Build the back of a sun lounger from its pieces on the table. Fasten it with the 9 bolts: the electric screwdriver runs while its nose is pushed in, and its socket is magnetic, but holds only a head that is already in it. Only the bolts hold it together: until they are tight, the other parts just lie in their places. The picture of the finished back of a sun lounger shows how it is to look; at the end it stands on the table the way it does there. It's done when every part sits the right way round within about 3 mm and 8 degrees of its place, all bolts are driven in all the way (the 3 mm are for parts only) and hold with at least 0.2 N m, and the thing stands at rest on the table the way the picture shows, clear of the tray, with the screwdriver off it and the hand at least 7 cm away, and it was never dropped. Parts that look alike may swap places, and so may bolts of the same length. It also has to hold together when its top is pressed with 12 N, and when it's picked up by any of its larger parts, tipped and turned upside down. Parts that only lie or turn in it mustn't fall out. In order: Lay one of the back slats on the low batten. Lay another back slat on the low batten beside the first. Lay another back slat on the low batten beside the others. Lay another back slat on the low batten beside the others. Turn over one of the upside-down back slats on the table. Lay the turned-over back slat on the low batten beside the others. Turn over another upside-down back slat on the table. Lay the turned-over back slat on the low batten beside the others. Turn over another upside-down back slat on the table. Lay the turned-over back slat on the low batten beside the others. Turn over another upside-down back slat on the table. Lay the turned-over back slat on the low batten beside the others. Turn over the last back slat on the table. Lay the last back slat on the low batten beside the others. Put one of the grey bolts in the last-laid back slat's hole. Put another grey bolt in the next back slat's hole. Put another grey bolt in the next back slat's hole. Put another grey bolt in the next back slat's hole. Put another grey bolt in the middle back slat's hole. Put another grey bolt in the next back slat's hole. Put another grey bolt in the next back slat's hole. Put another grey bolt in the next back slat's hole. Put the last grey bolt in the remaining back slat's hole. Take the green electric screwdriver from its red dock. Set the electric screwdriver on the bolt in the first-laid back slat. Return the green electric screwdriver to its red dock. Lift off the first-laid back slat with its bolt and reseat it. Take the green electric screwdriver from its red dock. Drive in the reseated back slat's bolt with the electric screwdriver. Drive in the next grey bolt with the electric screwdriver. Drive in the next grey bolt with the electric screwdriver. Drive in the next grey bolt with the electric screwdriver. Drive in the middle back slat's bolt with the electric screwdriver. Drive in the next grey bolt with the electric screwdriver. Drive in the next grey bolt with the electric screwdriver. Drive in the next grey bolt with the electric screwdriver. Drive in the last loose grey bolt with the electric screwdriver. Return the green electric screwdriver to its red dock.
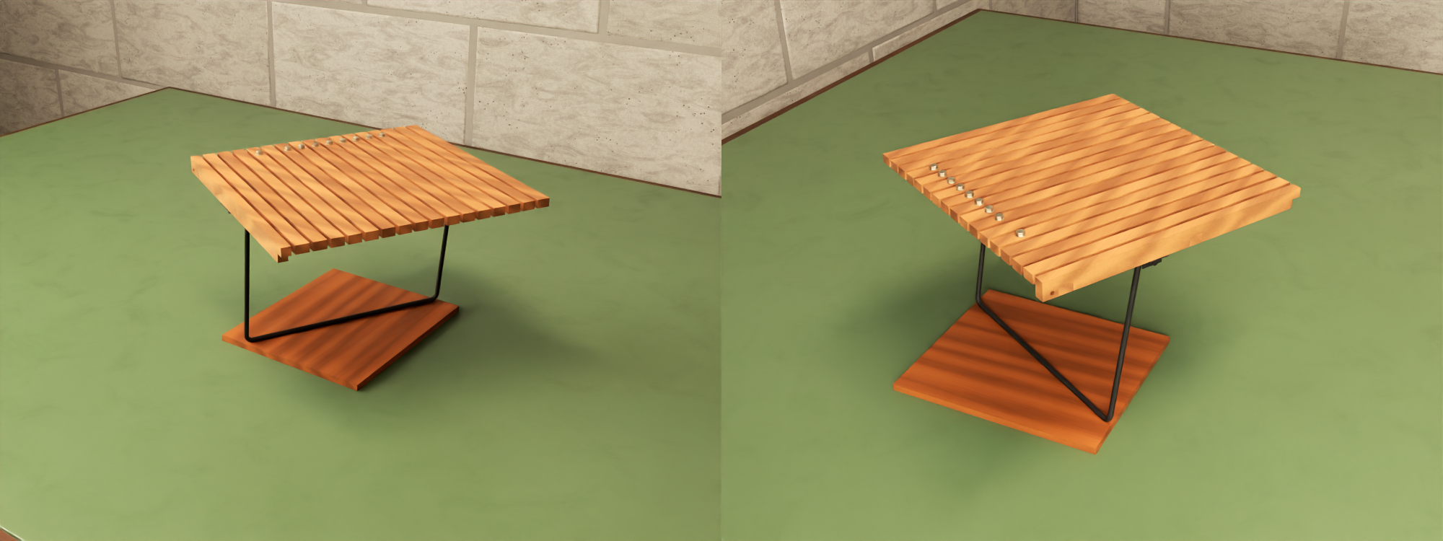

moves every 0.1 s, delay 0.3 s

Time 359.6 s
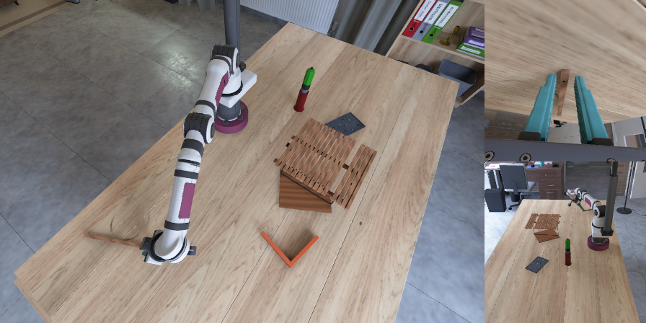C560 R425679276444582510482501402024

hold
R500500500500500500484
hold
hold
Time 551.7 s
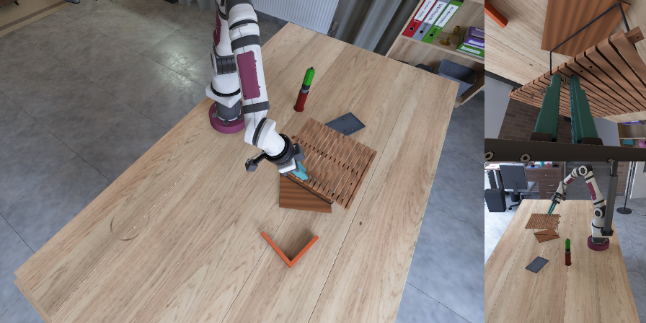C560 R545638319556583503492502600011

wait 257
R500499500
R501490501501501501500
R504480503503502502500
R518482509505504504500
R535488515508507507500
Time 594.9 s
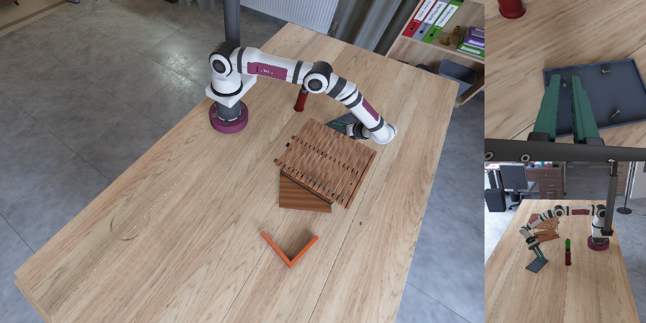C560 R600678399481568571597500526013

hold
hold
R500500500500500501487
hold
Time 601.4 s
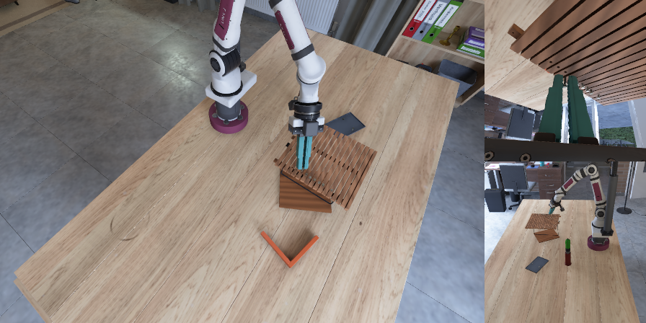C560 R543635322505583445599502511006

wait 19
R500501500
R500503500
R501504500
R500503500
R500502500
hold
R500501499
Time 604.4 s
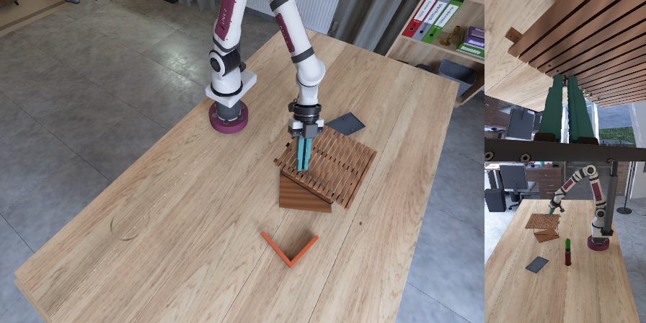C560 R543636322505583445599502511006

R499503500
hold
hold
hold
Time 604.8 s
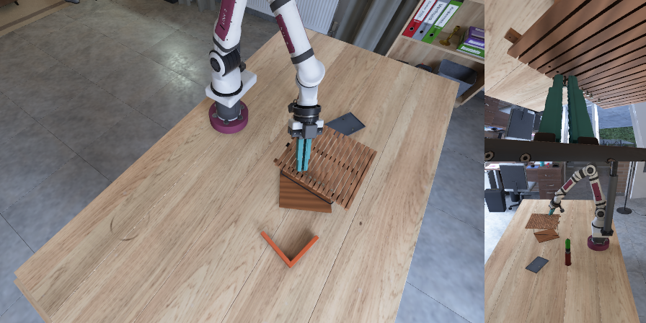C560 R543637322505583445599502511006

hold
hold
hold
hold
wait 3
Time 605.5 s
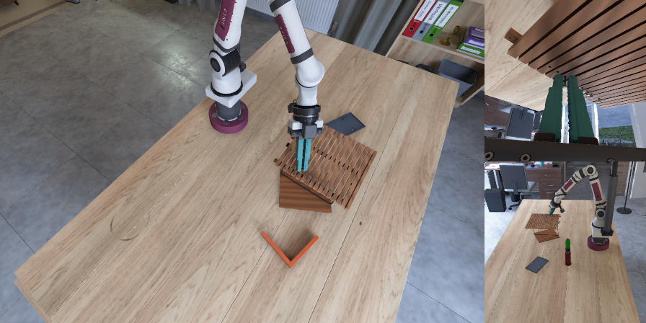C560 R543637322505583444599502511006

hold
hold
hold
hold
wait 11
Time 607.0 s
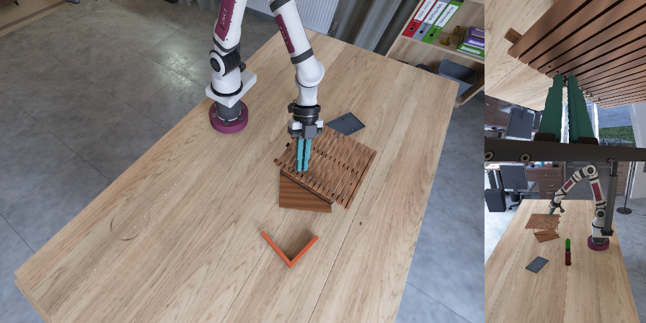C560 R543637322505583444599502511006

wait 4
R500501500
R499499499
R499499499500500500500
R500499500
R500500501
hold
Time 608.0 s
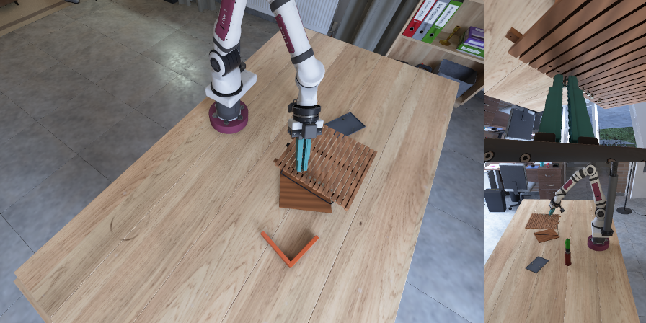C560 R543637322505583445599502511006

R500501500
R500501500
R500501500
R500502500
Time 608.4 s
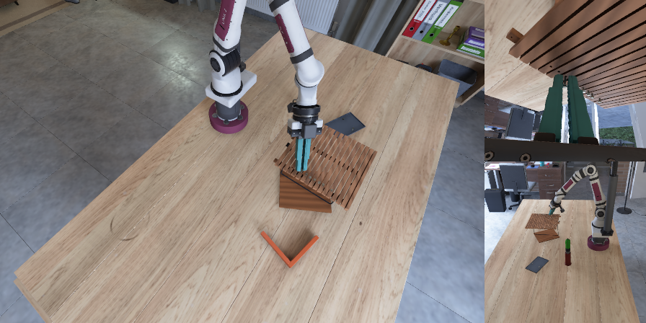C560 R543637322505583445599502511006

hold
R500503500
hold
hold
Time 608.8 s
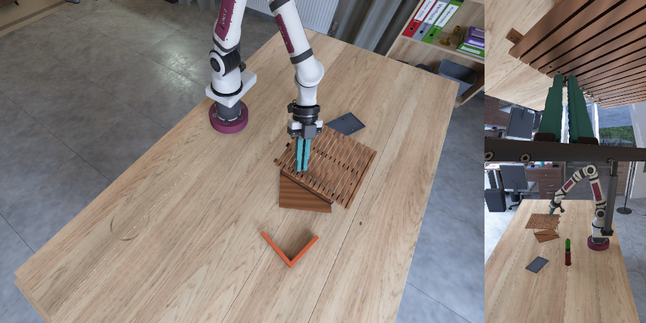C560 R543637322505583444599502511006

hold
hold
hold
hold
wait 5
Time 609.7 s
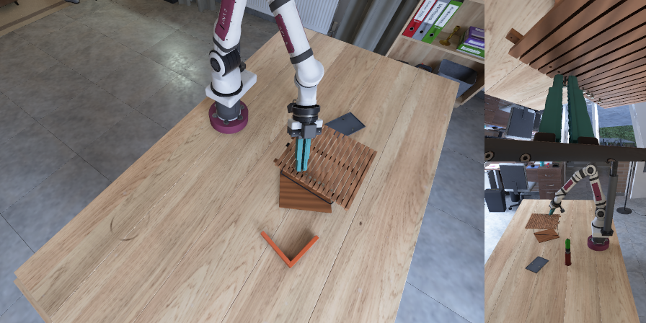C560 R543637322505583444599502511006

hold
hold
hold
hold
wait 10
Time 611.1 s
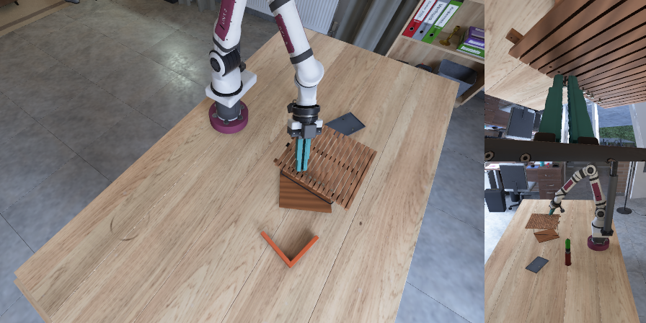C560 R543637322505583444599502511006

hold
hold
R500502500
R500500500
R500499500
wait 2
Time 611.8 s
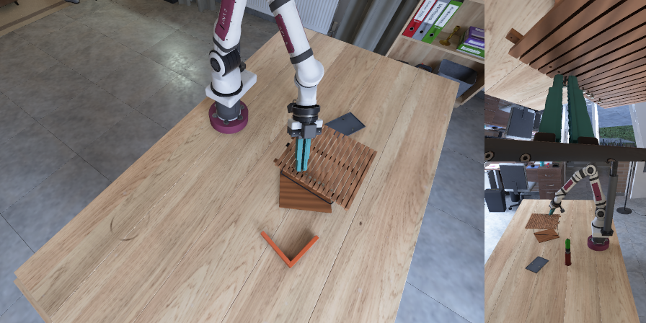C560 R543637322505583444599502511006

hold
R500501500
R501501501
R501501501
R500502500
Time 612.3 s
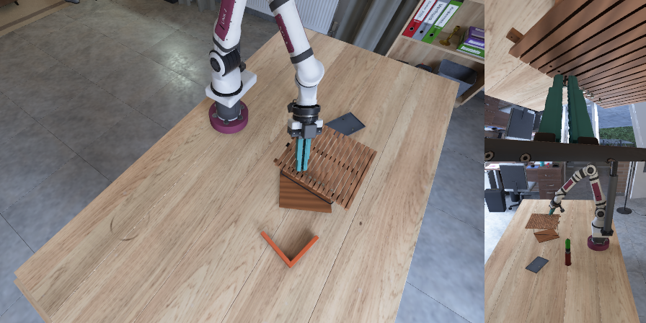C560 R543637322505583445599502511006

hold
R499501500
R500501500
hold
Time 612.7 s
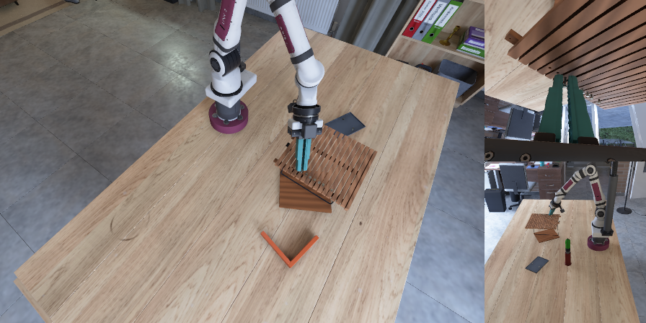C560 R543637322505583445599502511006

R500500500
hold
hold
hold
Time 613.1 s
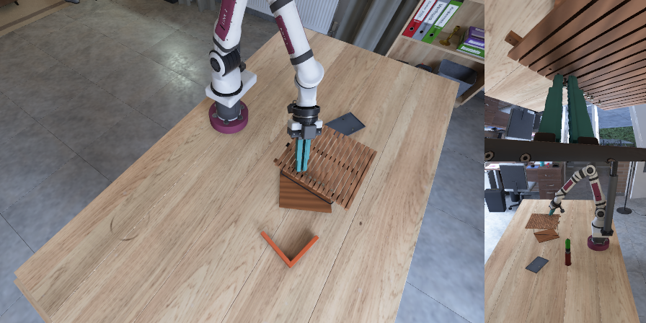C560 R543638322505583445599502511006

hold
hold
hold
R500500500500500500514
R500500500500500500507
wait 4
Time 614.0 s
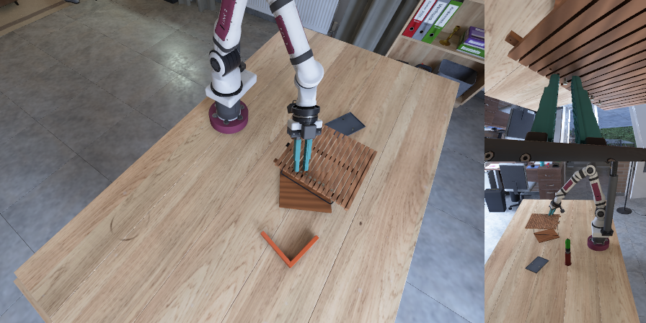C560 R543638322505583445599502511020

hold
hold
hold
hold
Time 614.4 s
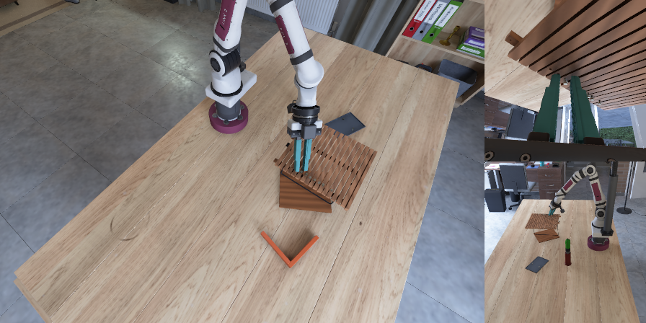C560 R543638322505583445599502511013

hold
hold
hold
hold
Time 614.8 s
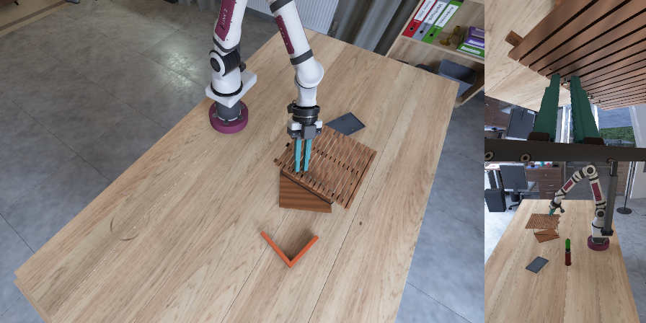C560 R543638322505583445599502511013

hold
hold
hold
hold
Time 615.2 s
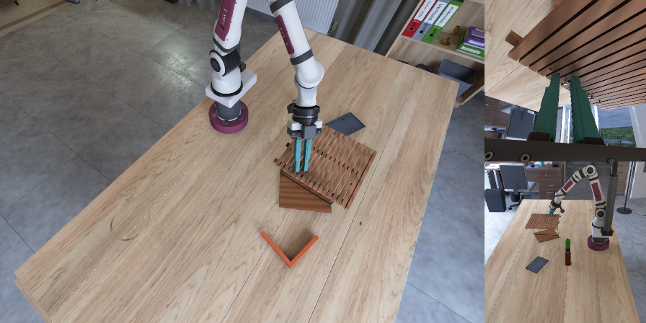C560 R543638322505583445599502511013

hold
hold
hold
hold
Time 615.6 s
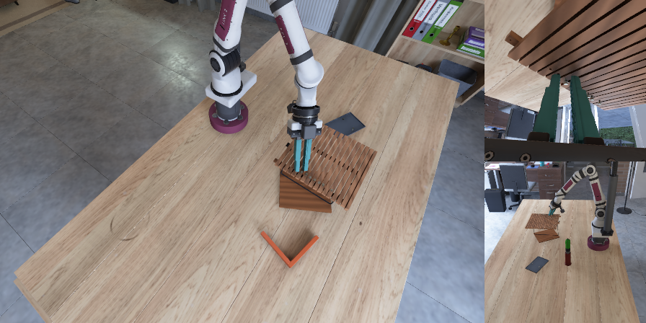C560 R543638322505583445599502511013

hold
hold
hold
hold
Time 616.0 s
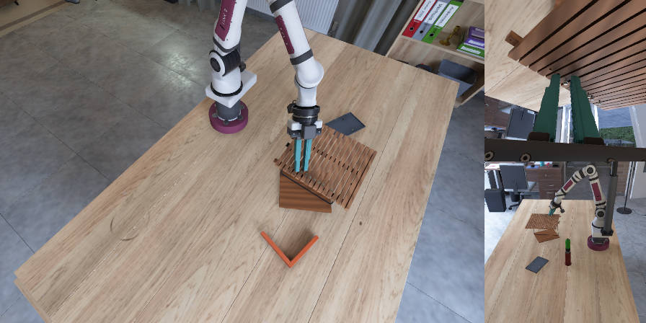C560 R543638322505583445599502511013

hold
hold
hold
hold
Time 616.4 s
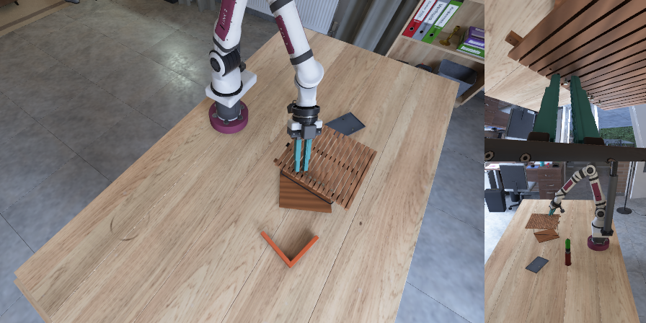C560 R543638322505583445599502511013

hold
hold
hold
hold
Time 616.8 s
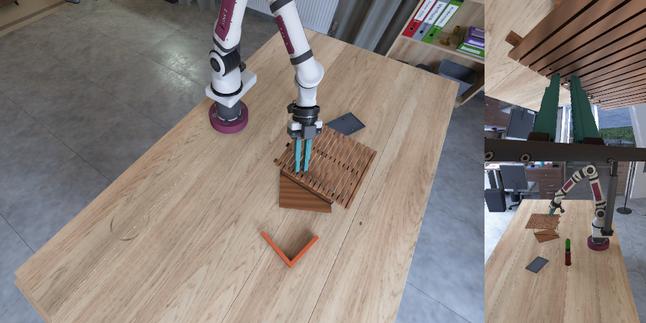C560 R543638322505583445599502511013

hold
hold
hold
hold
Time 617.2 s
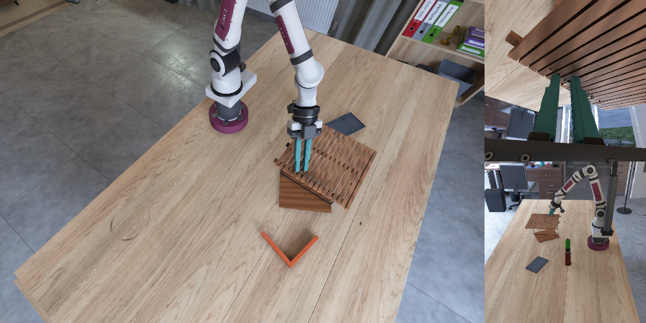C560 R543638322505583445599502511013

hold
hold
hold
hold
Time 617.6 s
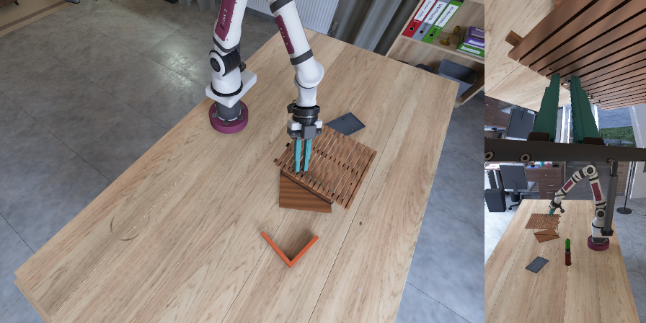C560 R543638322505583445599502511013

hold
hold
hold
hold
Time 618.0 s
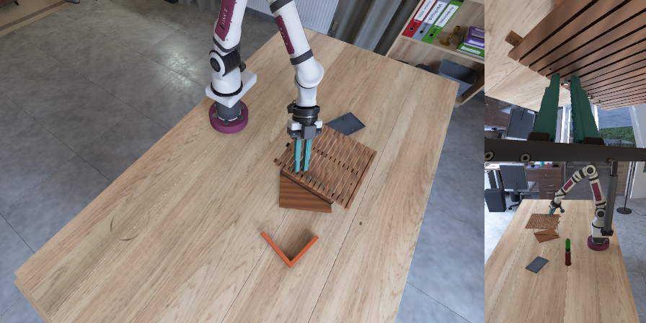C560 R543638322505583445599502511013

R501498501
R504490504
R510482508500498499511
R525483513500496498500
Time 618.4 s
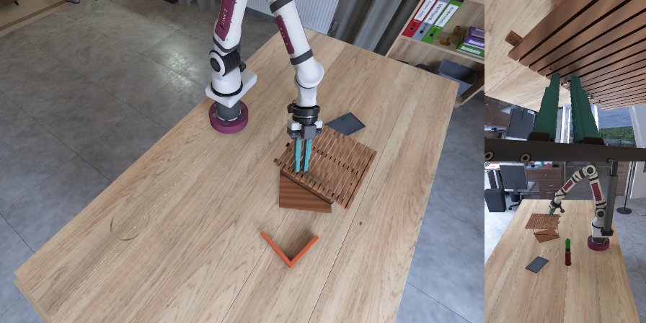C560 R543638322505583445599502511013

R540487517501494497500
R547490521502493496500
R548492525502492496500
R546494527503492496500
